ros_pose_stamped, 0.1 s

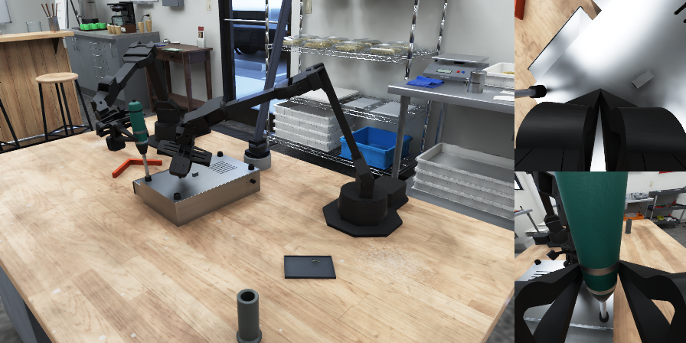R 425 -40 213, -10 95 -31, 99 10 -4, 37. L 351 28 89, -2 -42 -91, -68 67 -29, 0. Camera 943 953 587, -64 -65 -41, -71 71 -2
right_pose: {position: {x: 0.4252, y: -0.0402, z: 0.2133}, orientation: {x: -0.550, y: -0.592, z: -0.385, w: 0.446}}
right_gripper: {position: 0.0370}
left_pose: {position: {x: 0.3512, y: 0.0278, z: 0.0894}, orientation: {x: 0.357, y: -0.909, z: 0.196, w: 0.088}}
left_gripper: {position: 0.0000}

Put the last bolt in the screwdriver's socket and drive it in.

right_pose: {position: {x: 0.4251, y: -0.0401, z: 0.2211}, orientation: {x: -0.551, y: -0.590, z: -0.386, w: 0.447}}
right_gripper: {position: 0.0268}
left_pose: {position: {x: 0.3512, y: 0.0278, z: 0.0896}, orientation: {x: 0.357, y: -0.909, z: 0.197, w: 0.088}}
